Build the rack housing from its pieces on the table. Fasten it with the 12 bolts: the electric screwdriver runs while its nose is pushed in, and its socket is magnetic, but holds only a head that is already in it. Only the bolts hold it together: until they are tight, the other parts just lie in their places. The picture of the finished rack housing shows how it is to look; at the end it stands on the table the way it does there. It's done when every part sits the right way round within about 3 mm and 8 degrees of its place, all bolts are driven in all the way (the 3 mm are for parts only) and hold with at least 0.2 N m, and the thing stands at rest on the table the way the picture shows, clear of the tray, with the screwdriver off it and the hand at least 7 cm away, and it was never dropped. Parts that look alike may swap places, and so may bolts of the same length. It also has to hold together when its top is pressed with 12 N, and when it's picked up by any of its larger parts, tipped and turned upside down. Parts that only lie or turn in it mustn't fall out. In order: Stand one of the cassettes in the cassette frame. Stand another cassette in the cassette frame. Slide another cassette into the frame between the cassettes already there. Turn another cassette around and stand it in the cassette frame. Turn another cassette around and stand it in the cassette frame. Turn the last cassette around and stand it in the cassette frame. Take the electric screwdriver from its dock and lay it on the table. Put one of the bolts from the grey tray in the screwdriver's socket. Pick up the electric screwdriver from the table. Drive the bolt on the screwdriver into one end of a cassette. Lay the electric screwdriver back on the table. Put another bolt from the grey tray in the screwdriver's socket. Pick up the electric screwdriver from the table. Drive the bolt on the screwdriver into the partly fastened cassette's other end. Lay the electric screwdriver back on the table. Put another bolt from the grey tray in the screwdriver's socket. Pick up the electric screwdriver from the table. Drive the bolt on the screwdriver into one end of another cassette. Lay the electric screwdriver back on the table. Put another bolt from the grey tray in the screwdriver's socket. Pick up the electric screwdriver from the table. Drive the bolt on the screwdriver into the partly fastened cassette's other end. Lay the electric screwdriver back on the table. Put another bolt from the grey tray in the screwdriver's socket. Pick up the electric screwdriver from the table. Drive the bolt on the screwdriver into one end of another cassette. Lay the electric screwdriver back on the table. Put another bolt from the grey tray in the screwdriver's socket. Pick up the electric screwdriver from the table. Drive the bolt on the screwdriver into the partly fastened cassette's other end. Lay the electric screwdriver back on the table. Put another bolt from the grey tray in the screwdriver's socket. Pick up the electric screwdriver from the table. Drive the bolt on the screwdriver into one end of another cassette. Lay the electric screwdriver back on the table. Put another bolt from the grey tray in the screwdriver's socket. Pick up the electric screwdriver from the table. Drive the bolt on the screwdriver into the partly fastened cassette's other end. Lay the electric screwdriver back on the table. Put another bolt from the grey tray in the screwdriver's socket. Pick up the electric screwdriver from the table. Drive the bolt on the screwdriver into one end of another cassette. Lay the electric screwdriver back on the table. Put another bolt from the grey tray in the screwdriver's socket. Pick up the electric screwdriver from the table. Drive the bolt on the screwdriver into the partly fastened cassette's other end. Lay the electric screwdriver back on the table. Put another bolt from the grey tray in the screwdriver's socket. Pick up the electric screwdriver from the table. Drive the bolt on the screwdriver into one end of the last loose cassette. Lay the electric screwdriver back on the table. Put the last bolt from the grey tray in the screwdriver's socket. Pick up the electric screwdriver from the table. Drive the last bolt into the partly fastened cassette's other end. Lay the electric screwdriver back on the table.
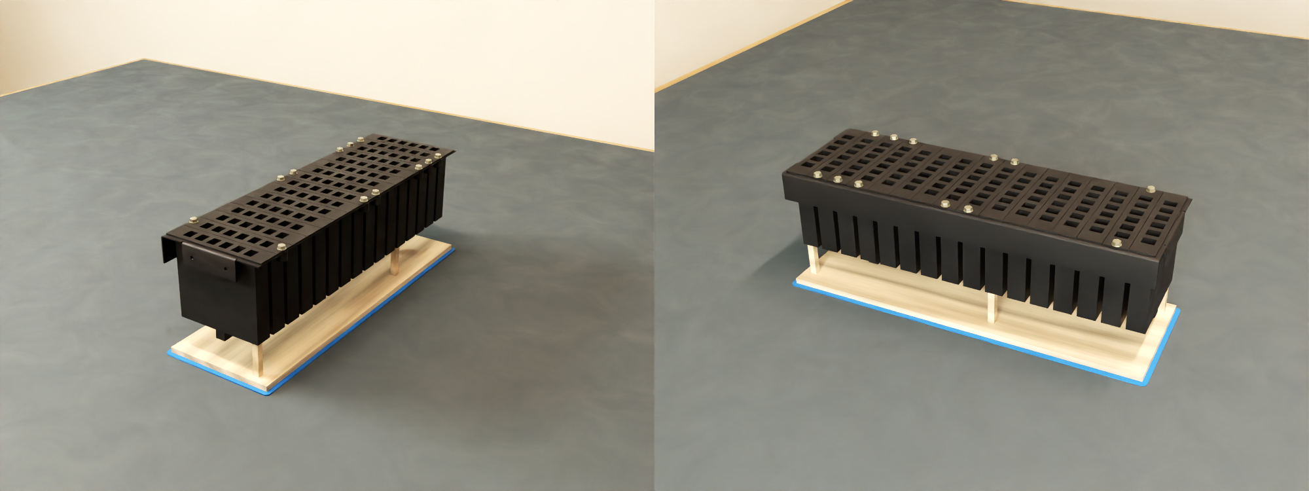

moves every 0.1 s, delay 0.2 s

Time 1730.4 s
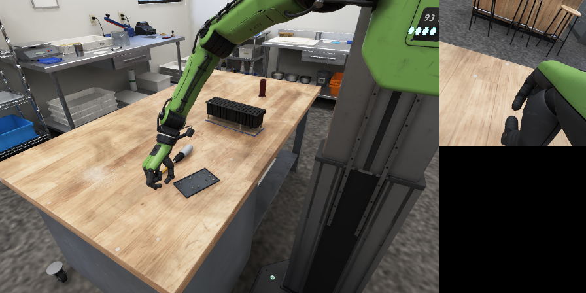C533 R453634400516597481430497428004t518533607i518560608m507543574r490540566e499528435

R500500500
hold
hold
hold
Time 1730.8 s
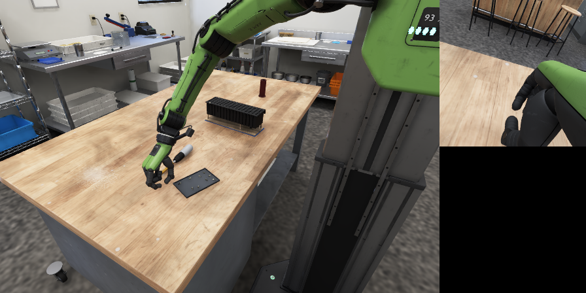C533 R453634400516597482430498428004t518533607i518560608m507543574r490540566e499527435

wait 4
R501501501
R507505507501497502500
R514510515502494505500
R522514523502490507500
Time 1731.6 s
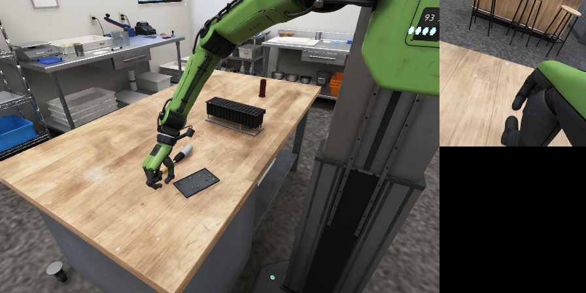C533 R453634401515597482431497428004t518533607i518560608m507543574r490540566e499528435

R528516527503488509500
R529516525503489508500
R526514520503491507500
R520509514502493505500
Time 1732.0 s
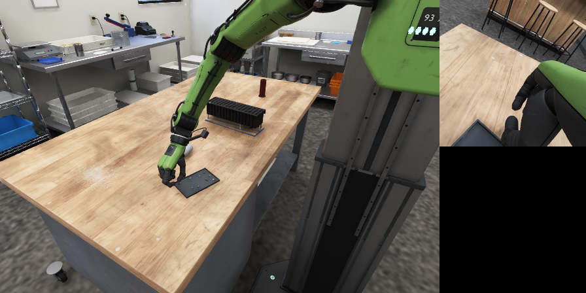C533 R463640411507599487443493418004t518533607i518560608m507543574r490540566e506532437

R513505509501495503500
R507503504
R502501501500499501500
hold
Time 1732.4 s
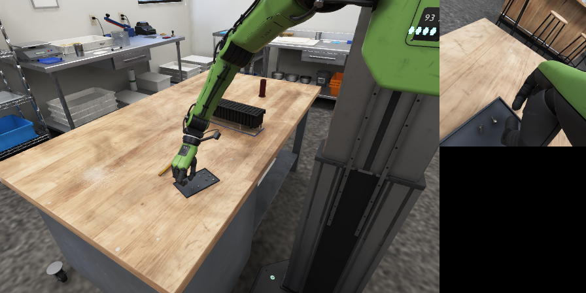C533 R470644416501599490451491413004t518533607i518560608m507543574r490540566e512535439

hold
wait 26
R501501499
R502503498501499501500
R505505497501498503500
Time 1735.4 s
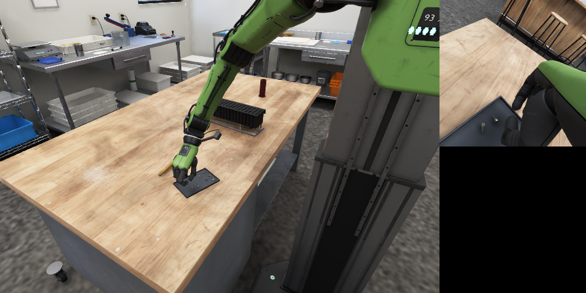C533 R470644416500599490452491413004t518533607i518560608m507543574r490540566e513536439

R507508497501498504500
R507509498
R506510498500501502500
R504510498500503501500
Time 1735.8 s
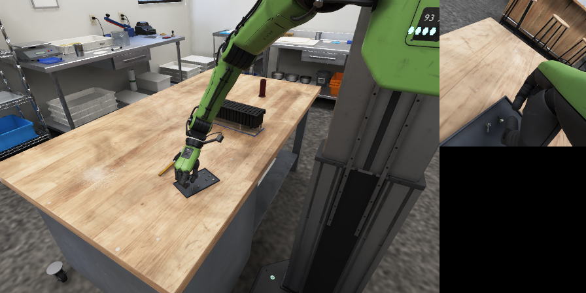C533 R472647415497600491454490412004t518533607i518560608m507543574r490540566e515537438

R501509498500504500500
R500507500500504500500
R500505499500503500500
R501503500
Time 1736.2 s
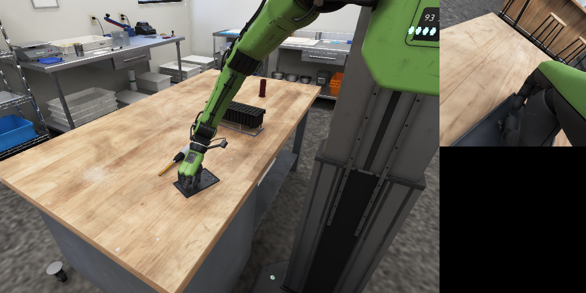C533 R474651415495599491450490414004t518533607i518560608m507543574r490540566e517541437

hold
hold
hold
Rt500498502
Rt500504502i501495500
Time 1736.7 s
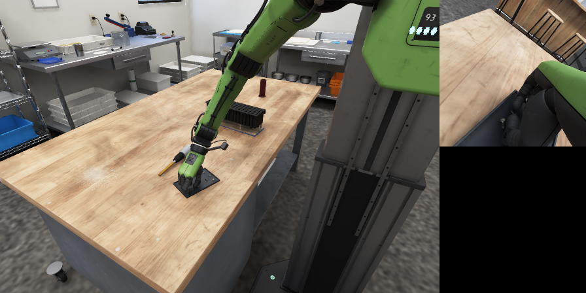C533 R474652415495599491448490415002t517535605i518560608m507543574r490540566e518543436

Rt500504501
Ri500495500
Ri500495500
hold
Rt500500501i500496500
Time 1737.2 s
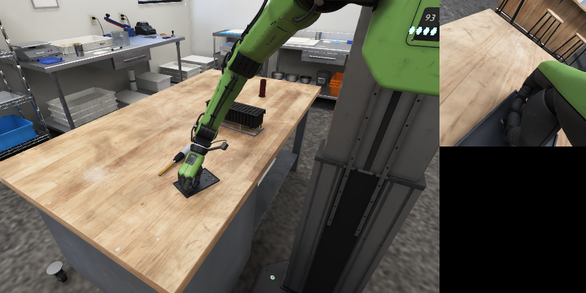C533 R474652414495599491448490415000t517539605i519555608m507543574r490540566e518543436

Rt500502501i500500501
Rt500499500i500499500
Rt501501499i501497498m500500498r500501498
R500500500m500500497r500500497
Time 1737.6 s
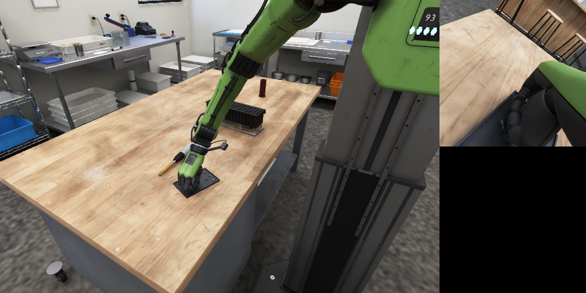C533 R474652414495599491448490415000t517539606i519553608m507543574r490540566e518543436

R500497501500498500500t501502499m500500497r500500497
R500494501500497500500i500497499m500500497r500500497
R500491500500496500500m500500497r500500497
R499490500500495500500t500503499m500500497r500500497
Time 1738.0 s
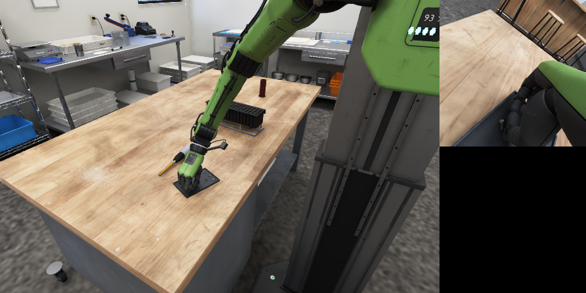C533 R473651415495599491450490414000t518539605i520552607m507543571r490540563e518542436

R497490500500495500500m500500497r500500497
R496491501500496500500m500500497r500501498
R495493502500497500500r500501498
R495494504500498500500m500501498r500501499
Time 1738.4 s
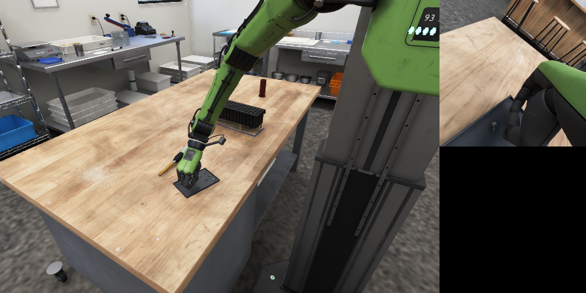C533 R473647415495599491455490411000t518539606i519552608m507543567r490540559e516538438

R495494504r500501499
R496495503500499500500
R497497502
hold
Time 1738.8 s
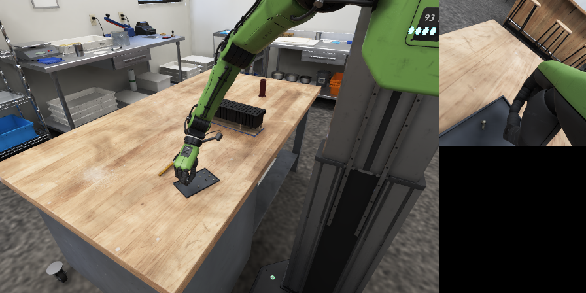C533 R471645416496599491458490410000t518539606i519552608m507544565r490542557e513536439

hold
hold
R500499500
hold
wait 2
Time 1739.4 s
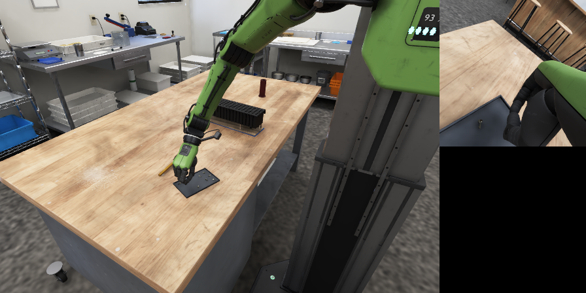C533 R470644417496599491458490410000t518539606i519552608m507544564r490542557e512536439

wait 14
R499499500500501499500
R497498501501504497500
R495496503502507494500
R493494505503511491500
R492494506503513490500
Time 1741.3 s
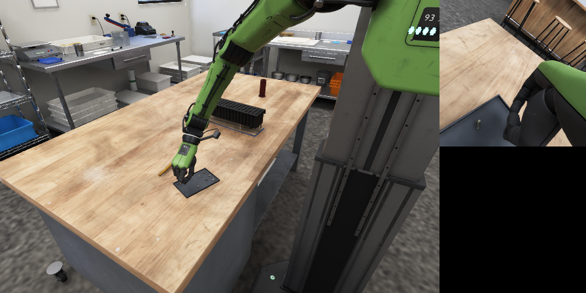C533 R469644417499600492454492411000t518539606i519552608m507544564r490542557e512535439

R491496505503514491500
R492497504504515492500
R492498504504515493500
R493499504504516494500
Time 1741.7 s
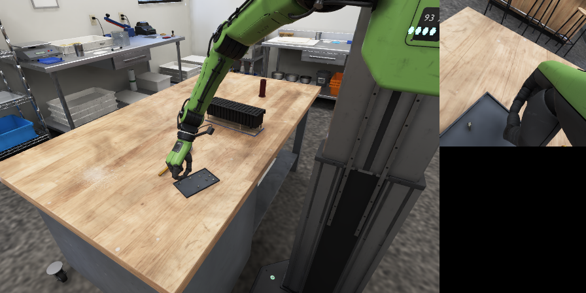C533 R466641419511599495437503422000t518539606i519552608m507544564r490542557e508530440

R493500504504516495500
R492500503503516496500
R493500504503516497500
R493500504504516497500
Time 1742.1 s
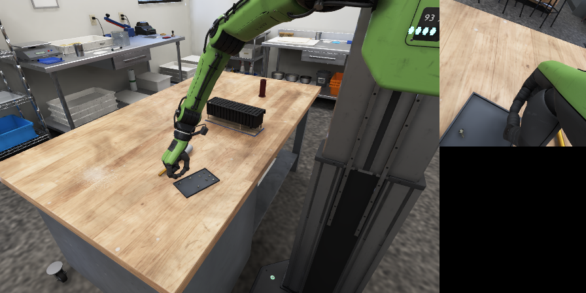C533 R463641421519598497422513439000t518539606i519552608m507544564r490542557e505527440

R492500505504517498500
R491501506503517499500
R490501507503517500500
R490501507503517501500
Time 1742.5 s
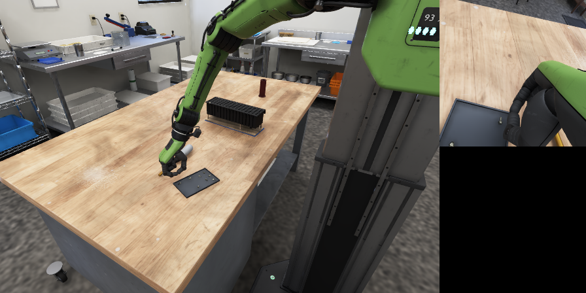C533 R460641423522597497410519462000t518539606i519552608m507544564r490542557e504525440

R491501507503517502500
R491502507502517502500
R491502507502517503500
R490502508502516503500
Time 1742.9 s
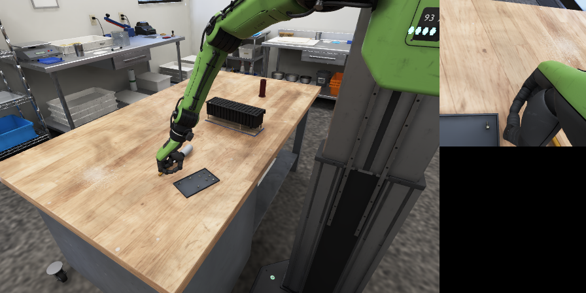C533 R456641426520598495403519487000t518539606i519552608m507544564r490542557e503525440

R490502508502516504500
R490502508502517504500
R490502507501517505500
R489503508501516505500
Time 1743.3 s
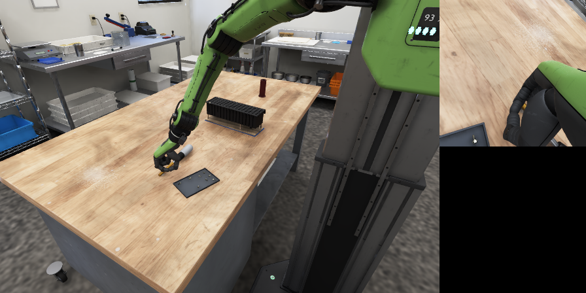C533 R451642430514599493402514512000t518539606i519552608m507544564r490542557e504527439

R490503509501516505500
R491503509501516506500
R492503508501516506500
R492503507500515506500
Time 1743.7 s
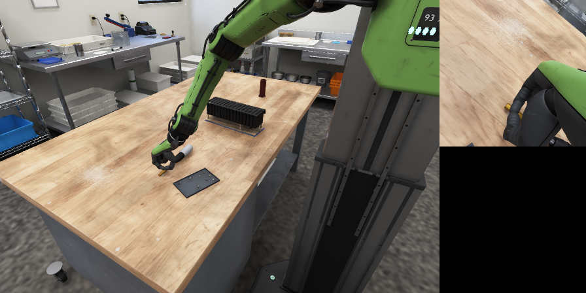C533 R447644434504600492407507536000t518539606i519552608m507544564r490542557e505531437

R493503506500513505500
R495503505500511504500
R497503503500508503500
R498502501501505502500
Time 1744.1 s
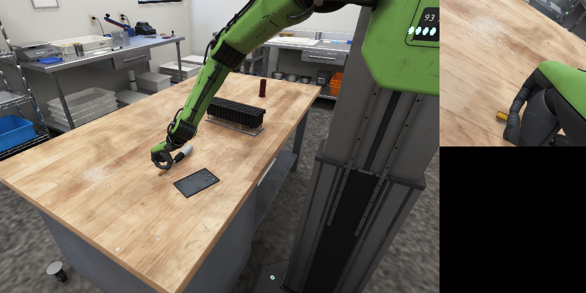C533 R443645437495600492417500555000t518539606i519552608m507544564r490542557e506535435

hold
R500500500500500500500
hold
hold
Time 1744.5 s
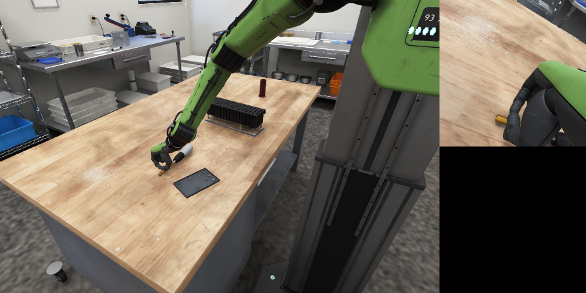C533 R442646437493600494420498560000t518539606i519552608m507544564r490542557e506538434

hold
hold
R500499500t499503498
hold
hold
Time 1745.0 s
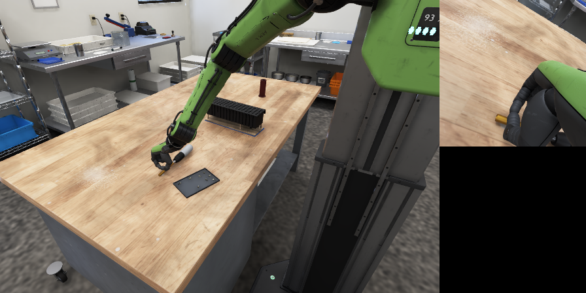C533 R442646438493600493420498560000t518539606i519552608m507544564r490542557e506538434

hold
hold
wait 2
Rt501503499
hold
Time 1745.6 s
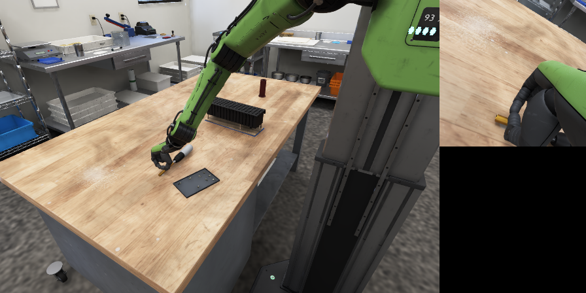C533 R442646438493600493420498560000t517539605i519552608m507544564r490542557e506537434

hold
hold
hold
hold
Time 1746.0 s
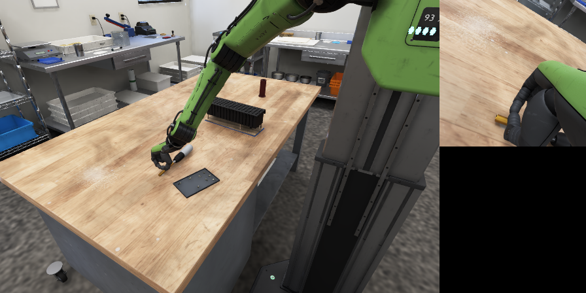C533 R442646438493600493420498560000t517539606i519552608m507544564r490542557e506537434

R498501498499500500500
R497501495498501501500
R495502493497502501500
R494502492497502502500
R494504491498501501500
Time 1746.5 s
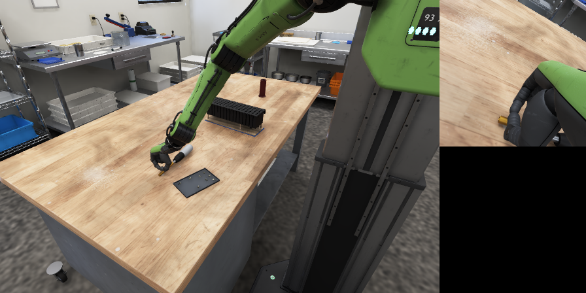C533 R441646436492599491421499561000t517539606i519552608m507544564r490542557e506538434

R495506491498500501500
R495507492
R496508494
R498508497
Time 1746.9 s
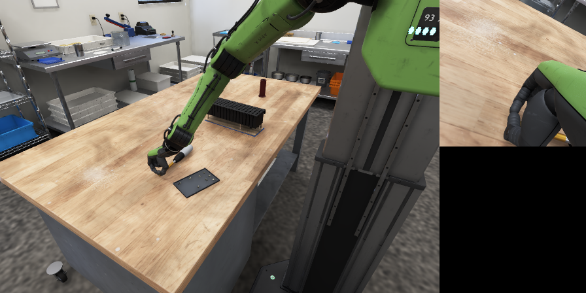C533 R439648432490599488421500562000t517539606i519552608m507544564r490542557e506541431

R500507499
R502504501
R502502502500501500500
R501500503
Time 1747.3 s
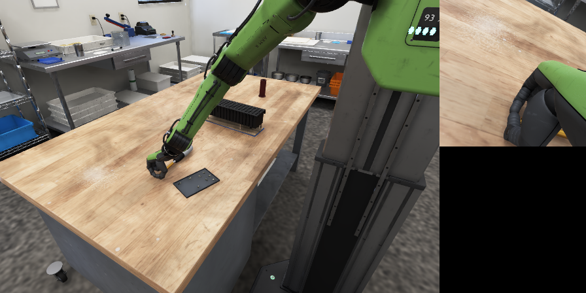C533 R438651431490599488421500562000t517539606i519552608m507544564r490542557e507545428

R501500502
hold
R501500501
R502500502
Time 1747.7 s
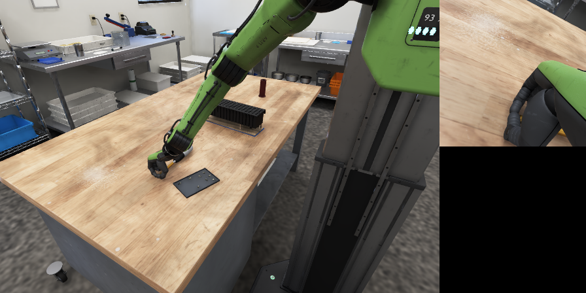C533 R438652432490599488422500563000t517539606i519552608m507544564r490542557e507546427

R501500502501500500500
R500500502502499500500
hold
R500500501501499500500
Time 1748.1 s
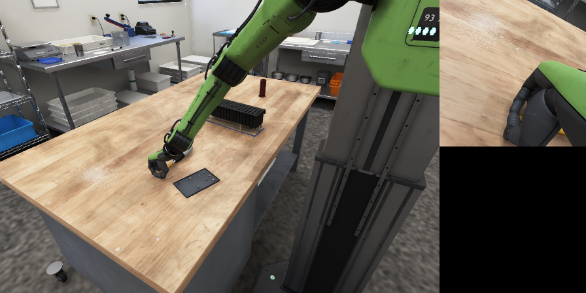C533 R439652433491599489422500562000t518539606i519552608m507544564r490542557e507546427

R500499501
R501499501501499500500
R502499500502499499500
R503499500502499499500
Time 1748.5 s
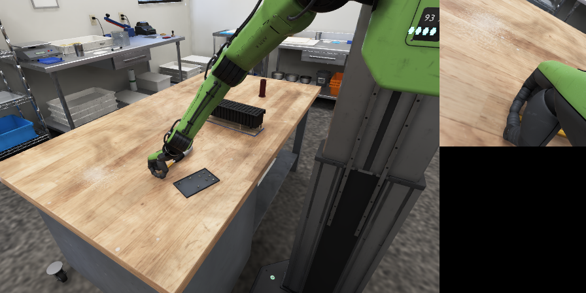C533 R439652433491599490421499561000t518539606i519552608m507544564r490542557e507546427

R503499500502499499500
R502499500
R502500500
R502500500
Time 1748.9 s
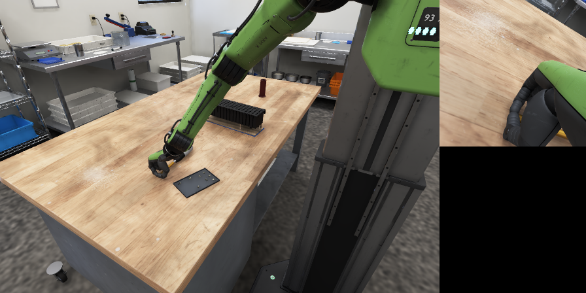C533 R440652433493599493420498560000t518539606i519552608m507544564r490542557e507545428

R503500500501499499500
R502500500
R502500500
R503500499501500500500
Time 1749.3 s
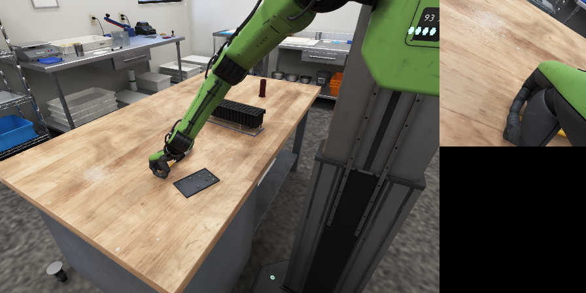C533 R441652433493600494420498559000t518539606i519552608m507544564r490542557e507545428

R503500500502499499500
R502500500502499499500
R501500501502499499500
R500500501502498499500t499503498
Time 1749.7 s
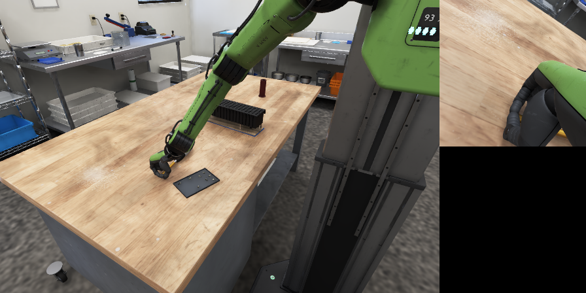C533 R441652433494600496419498559000t518539606i519552608m507544564r490542557e508545428

R499500502
R498500502501499500500
R498500502
R498500502499501501500
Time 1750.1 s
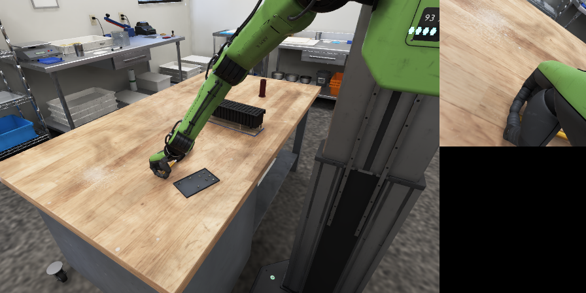C533 R441652433495600498418497557000t518539606i519552608m507544564r490542557e507545428

R498500502498501501500
R499499502498501501500
R499499502498501501500
R499499503498501501500
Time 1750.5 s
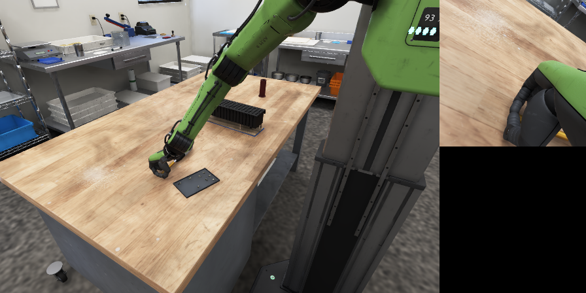C533 R440652434494600497418497557000t518539606i519552608m507544564r490542557e507546428

R499500503498501501500
R499500502
R499500501
R499499501501499500500
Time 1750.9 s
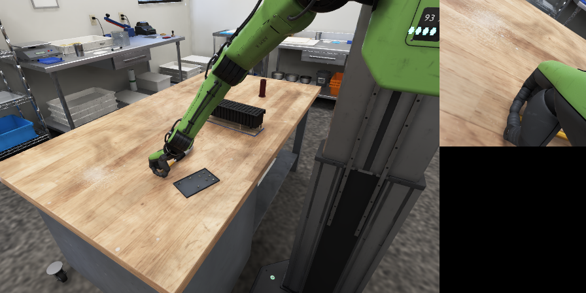C533 R440652435493600494419498559000t517539606i519552608m507544564r490542557e507545428

R500499501502499500500
R501500501502499499500
R501500501502499499500
R502500500
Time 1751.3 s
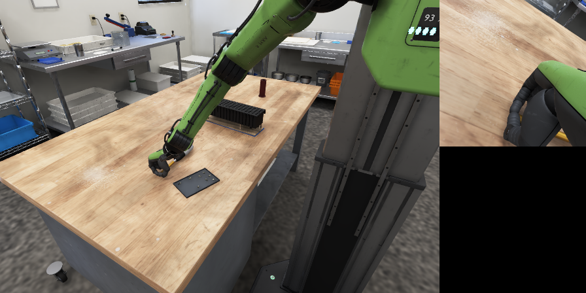C533 R440652435494600495419497558000t517539606i519552608m507544564r490542557e507545428

hold
R500500498499500500500
R499500497498501501500
R498500495
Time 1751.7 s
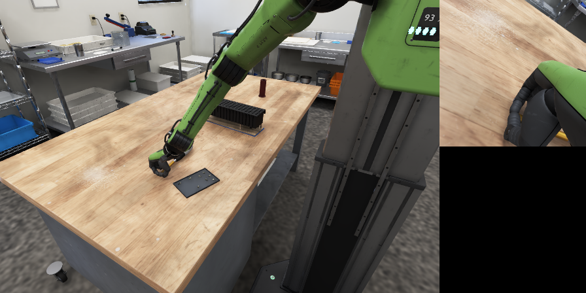C533 R440652435494600497418497557000t517539605i519552608m507544564r490542557e507546428

R497500494
R498500496500499500500
Rt502503499i501497498
hold
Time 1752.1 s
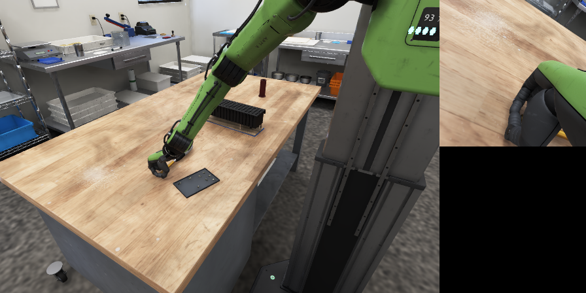C533 R439652433493600495419497558000t516540605i519551607m507544564r490542557e507546427

hold
hold
hold
R500498500t501502499i500498499
R500495500t500498500i499503500m500499504r500499503
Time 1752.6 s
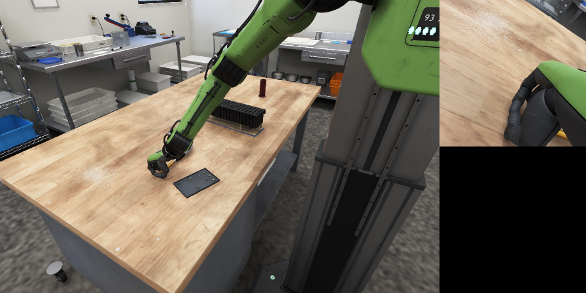C533 R439652433494600495418498558000t517540605i520551607m507544564r490542557e507546427

R501492501499500501500t500493502i498509501m499499507r500499505
R502489504498501501500t500491502i498511501m499499508r500500507
R503488506498501501500r500499506
R504488507498502501500t500497500
